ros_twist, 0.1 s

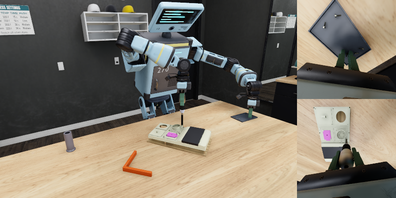R 462 -152 965, 0 1 -100, -74 67 0, 34. L 522 386 775, 0 0 -100, -53 85 0, 12. Base. Camera 1203 -731 1294, -85 42 -31, 46 89 -5

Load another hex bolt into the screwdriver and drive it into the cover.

right_twist: {linear: {x: 0.000, y: 0.000, z: 0.000}, angular: {x: 0.00, y: 0.00, z: 0.00}}
right_gripper: {position: 0.000}
left_twist: {linear: {x: 0.015, y: 0.017, z: 0.050}, angular: {x: 0.00, y: 0.00, z: 0.00}}
left_gripper: {position: 0.021}
cmd_vel: {linear: {x: 0.000, y: 0.000}, angular: {z: 0.00}}
